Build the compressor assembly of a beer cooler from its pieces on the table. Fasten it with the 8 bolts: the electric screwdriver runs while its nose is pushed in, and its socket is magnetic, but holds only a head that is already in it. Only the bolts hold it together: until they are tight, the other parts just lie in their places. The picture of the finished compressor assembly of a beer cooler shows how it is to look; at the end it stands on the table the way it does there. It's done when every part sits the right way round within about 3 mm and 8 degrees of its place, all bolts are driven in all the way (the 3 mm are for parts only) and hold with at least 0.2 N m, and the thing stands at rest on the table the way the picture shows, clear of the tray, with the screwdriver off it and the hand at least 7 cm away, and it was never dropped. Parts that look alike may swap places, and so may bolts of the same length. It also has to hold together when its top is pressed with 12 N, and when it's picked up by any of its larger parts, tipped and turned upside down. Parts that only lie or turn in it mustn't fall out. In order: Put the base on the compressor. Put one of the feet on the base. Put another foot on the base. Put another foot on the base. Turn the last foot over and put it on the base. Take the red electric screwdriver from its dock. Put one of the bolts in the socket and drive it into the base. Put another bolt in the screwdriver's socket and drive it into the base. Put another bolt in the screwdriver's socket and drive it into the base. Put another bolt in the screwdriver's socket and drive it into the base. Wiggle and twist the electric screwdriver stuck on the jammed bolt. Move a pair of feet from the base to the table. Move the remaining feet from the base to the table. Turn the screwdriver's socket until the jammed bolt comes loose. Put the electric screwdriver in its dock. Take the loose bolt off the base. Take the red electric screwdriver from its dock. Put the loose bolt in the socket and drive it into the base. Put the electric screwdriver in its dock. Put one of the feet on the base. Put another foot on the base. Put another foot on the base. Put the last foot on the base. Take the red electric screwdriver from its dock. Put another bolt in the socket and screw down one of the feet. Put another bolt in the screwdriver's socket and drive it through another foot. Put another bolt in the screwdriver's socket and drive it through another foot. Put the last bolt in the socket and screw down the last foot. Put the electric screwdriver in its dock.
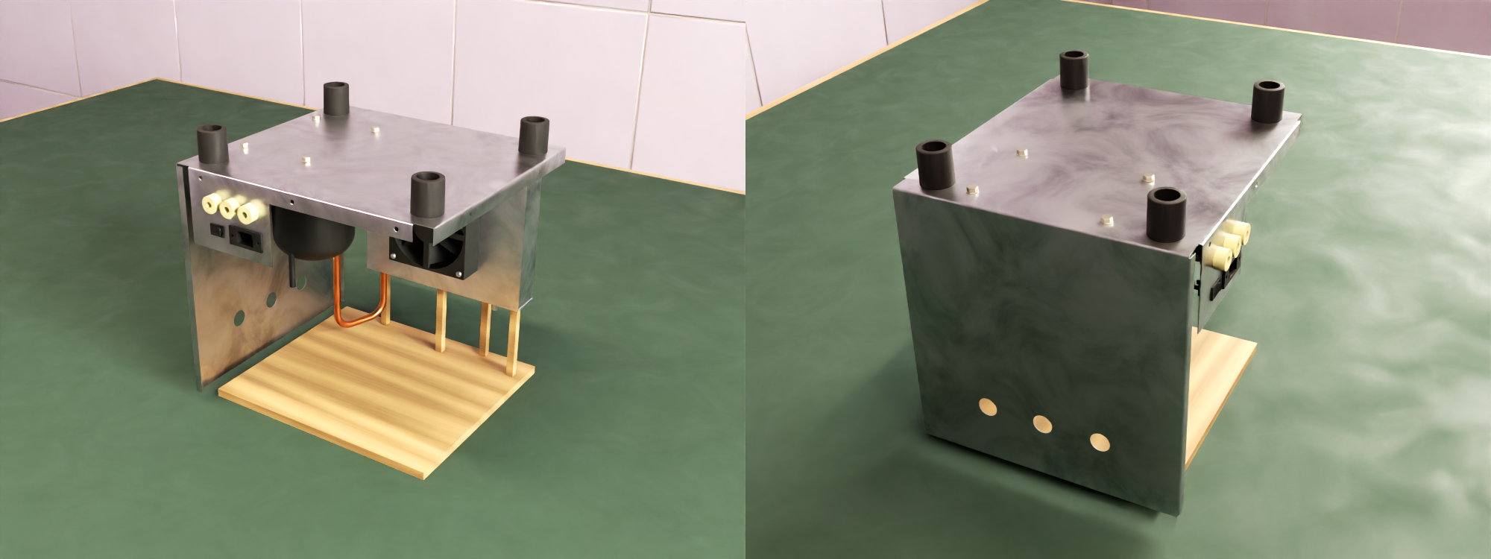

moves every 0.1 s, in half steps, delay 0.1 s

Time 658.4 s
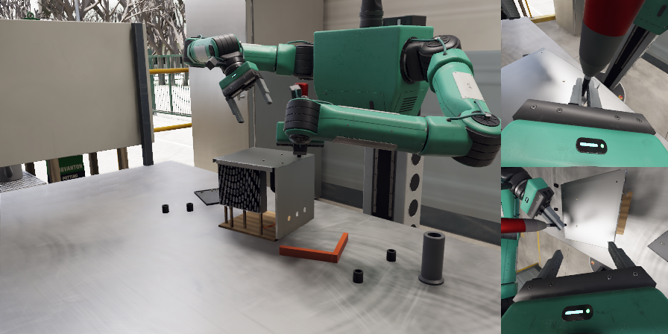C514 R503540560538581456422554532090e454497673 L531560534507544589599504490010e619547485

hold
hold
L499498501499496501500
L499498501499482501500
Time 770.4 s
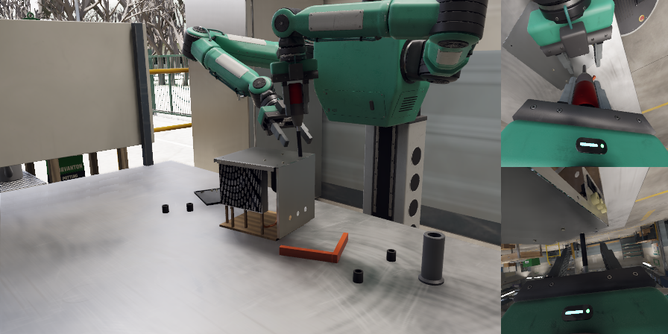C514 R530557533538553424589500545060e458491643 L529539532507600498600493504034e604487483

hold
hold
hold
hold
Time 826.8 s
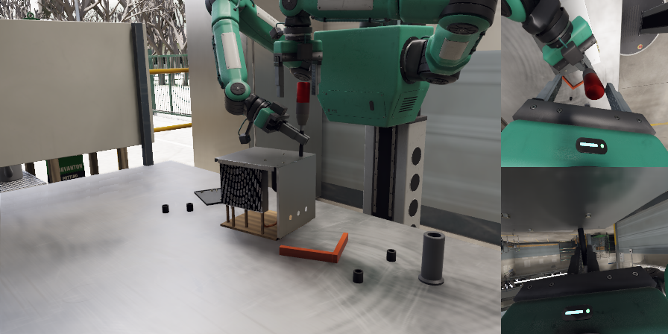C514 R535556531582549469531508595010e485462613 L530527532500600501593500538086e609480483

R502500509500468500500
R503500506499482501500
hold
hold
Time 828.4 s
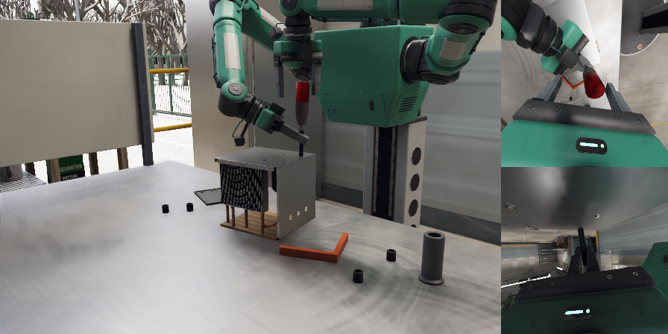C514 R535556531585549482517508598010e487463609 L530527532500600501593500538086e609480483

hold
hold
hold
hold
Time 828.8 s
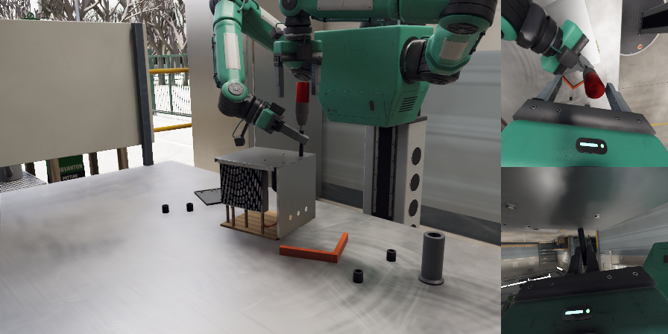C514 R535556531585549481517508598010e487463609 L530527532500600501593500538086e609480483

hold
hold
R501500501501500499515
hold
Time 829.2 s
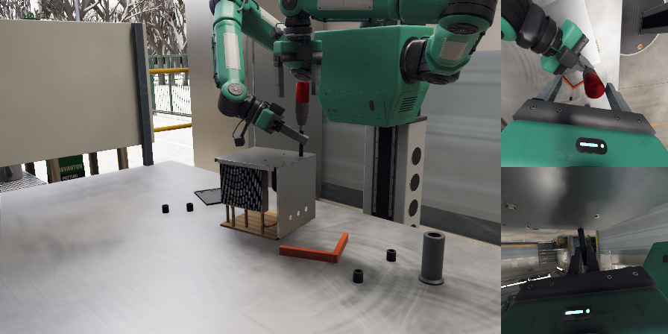C514 R535556531585549482516508598016e487463608 L530527532500600501593500538086e609480483

R503500503500500500500
hold
R500496503500502500500
R499496501500516500500
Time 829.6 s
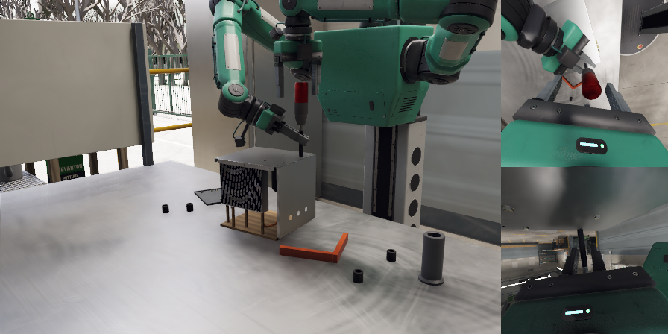C514 R536556531585549482517508598025e487463608 L530527532500600501593500538086e609480483

R499498499500530500500
R499498499501538499500
R497498497501538499500
R497498497500536500500
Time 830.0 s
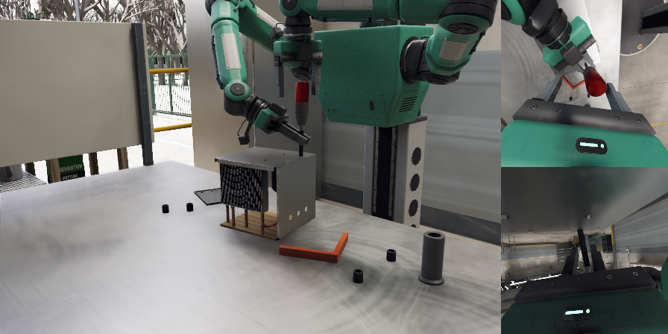C514 R535556530578549461541506591025e482462616 L530527532500600501593500538086e609480483

R499498499500538500500e456520547
R499496499501538499500
R497498500501538499500
R499498499500538500500
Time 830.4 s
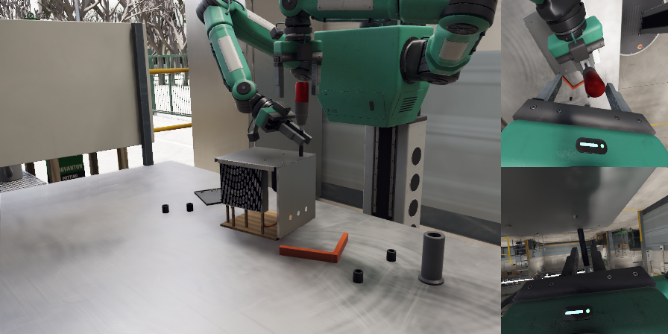C514 R535556529565549441565506576025e473467626 L530527532500600501593500538086e609480483

R500498497500538500500
R499500499501536499500
R497502503501536499500e440678562
R496500501500538500500
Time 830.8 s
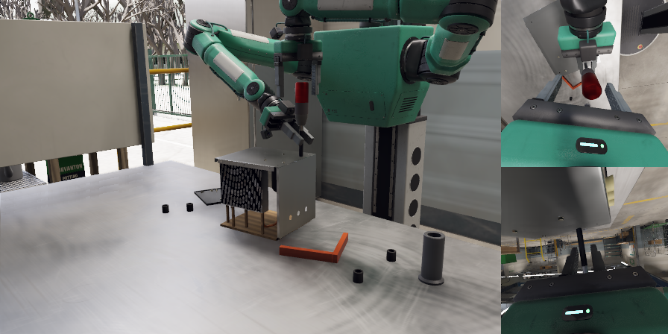C514 R535556529547549427583504556025e458496640 L530527532500600501593500538086e609480483

R494498500500540500500
R496498498500538500500
R497498497500538500500
R499498499500538500500
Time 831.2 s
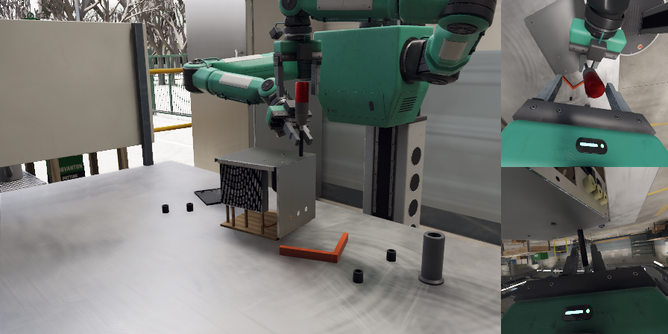C514 R533556528524550417595504530025e457521642 L530527532500600501593500538086e609480483

R497498500500536500500
R497498500499524499500
R501498501
hold
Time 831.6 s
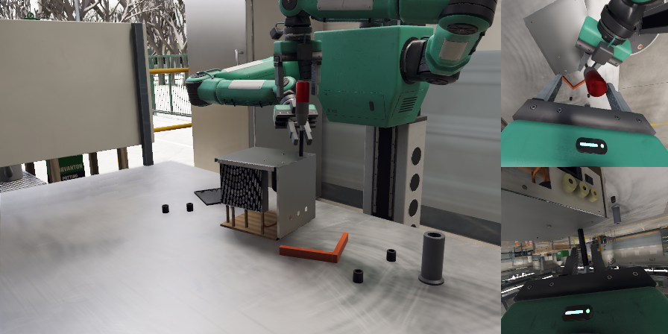C514 R532556528509550414599503512025e460529639 L530527532500600501593500538086e609480483

hold
R501498501500500500475
hold
hold
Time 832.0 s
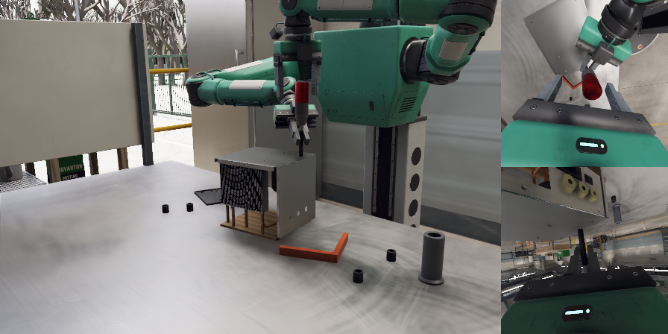C514 R532556528509549414599503512010e460528639 L529527532500600501593500538086e609480483

hold
hold
hold
R505500503501490501500
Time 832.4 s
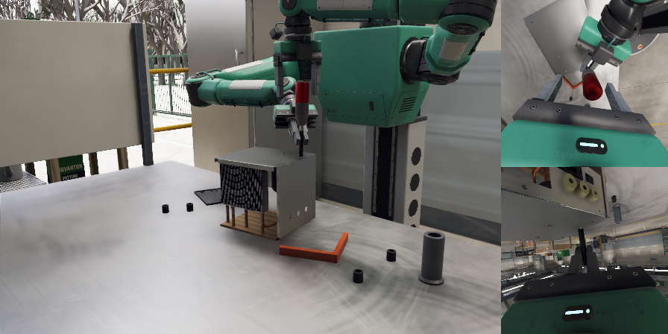C514 R532556528509549413599504512010e460529639 L530527532500600501593500538086e609480483

R505500503501476501500
R507500505501466499500
R507500505503462500500
R507500505501462501500
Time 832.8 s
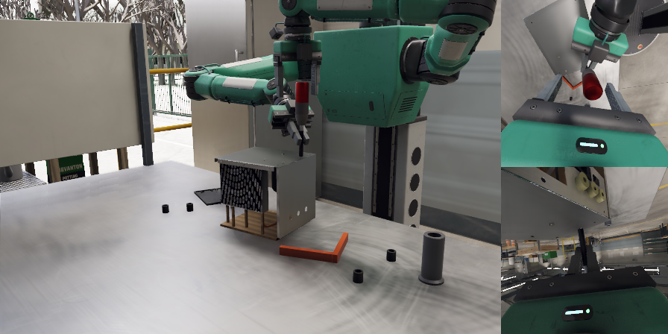C514 R533556528528550418594504534010e457519643 L529527532500600501593500538086e609480483

R508502506501462501500
R509502508503464500500
R510502505503472500500
R512502505503476500500
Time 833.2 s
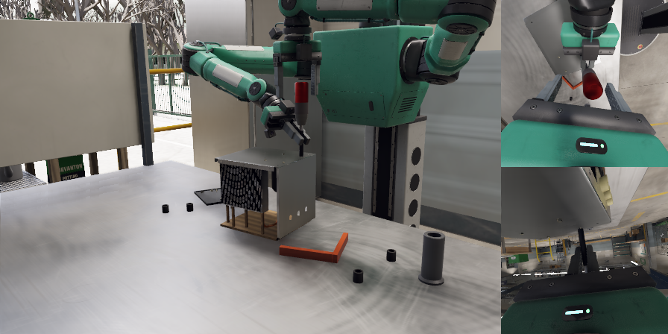C514 R534556529548549427582504557010e458496640 L529527532500600501593500538086e609480483

R508500503500474500500e587304414
R505500503500470500500
R505500506503464503500e594388422
R505500506503462503500e561450442
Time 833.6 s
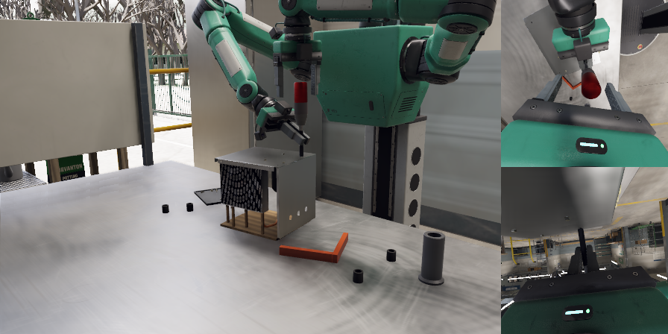C514 R534556529563549440567504574010e476463624 L530527532500600501593500538086e609480483

R504500507501462501500e536484457
R504500507501464501500
R504500507500464503500
R504500507500464503500
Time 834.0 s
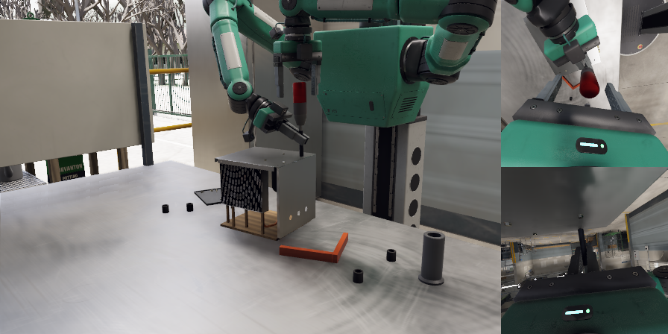C514 R535556530577550460544504590010e483460616 L530527532500600501593500538086e609480483

R503498506500464500500
R503500506500464500500
R503500506500472500500
hold
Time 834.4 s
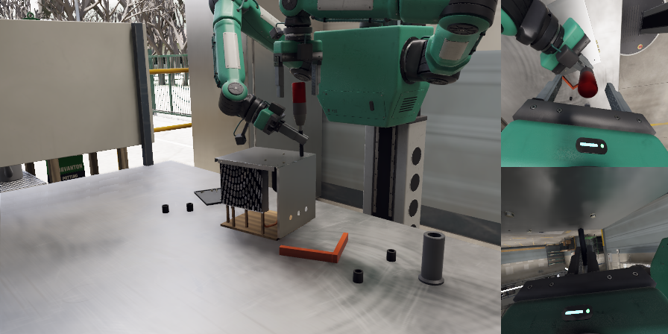C514 R535556531585550481520503598010e488463609 L530527532500600501593500538086e609480483

R501500504500496500500
hold
hold
hold
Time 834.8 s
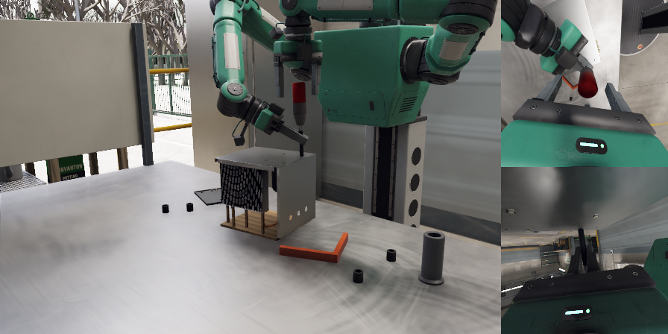C514 R535556531585549483518503598010e488463608 L530527532500600501593500538086e609480483

hold
hold
hold
hold
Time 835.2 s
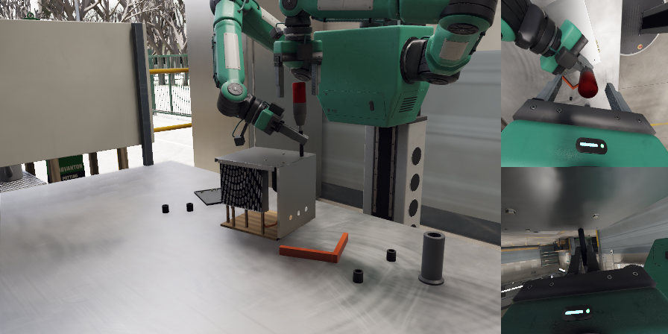C514 R535556531585549482518504598010e488463608 L530527532500600501593500538086e609480483

hold
hold
hold
hold
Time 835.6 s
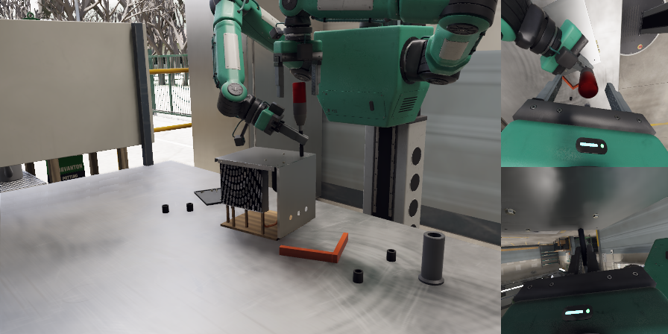C514 R535556531585549482518504598010e487463608 L530527532500600501593500538086e609480483

hold
hold
hold
hold
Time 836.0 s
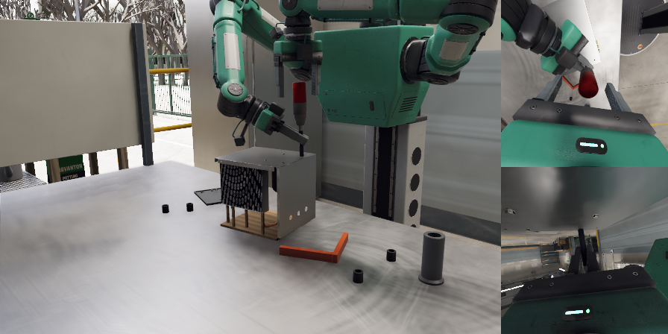C514 R535556531585549482518504598010e487464608 L530527532500600501593500538086e609480483

hold
hold
hold
hold
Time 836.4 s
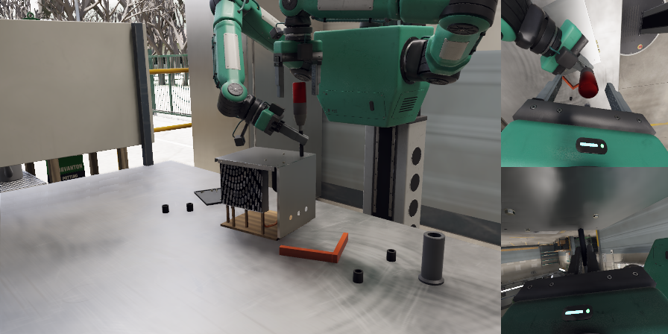C514 R535556531585549482518504598010e487464608 L530527532500600501593500538086e609480483

R500498503500500503514
hold
hold
hold
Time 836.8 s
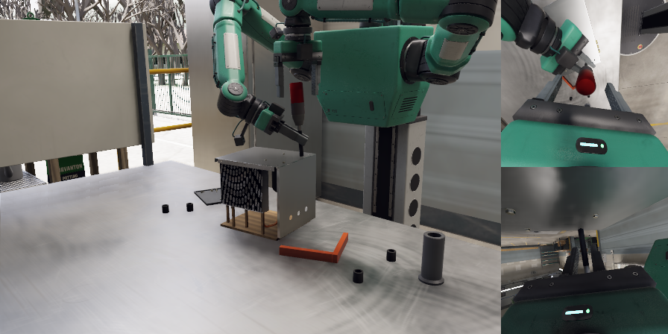C514 R535556531585550482518504598024e488463608 L530527532500600501593500538086e609480483

R500498503500504500500
R500498500501516499500
R499498499501528499500
R499498499501534499500
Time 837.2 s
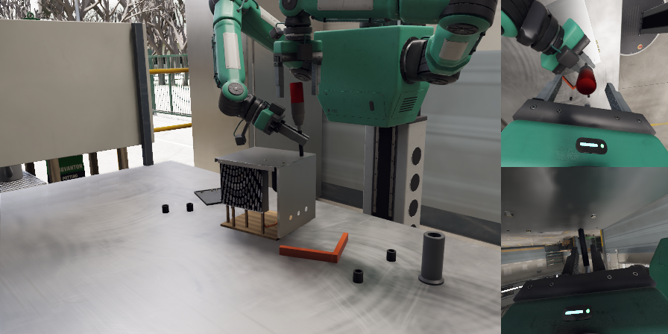C514 R535556531583549473529503596024e486462611 L530527532500600501593500538086e609480483

R499496499501536499500
R499498499500536500500
R499498499500534500500
R499500499501534499500e461522540
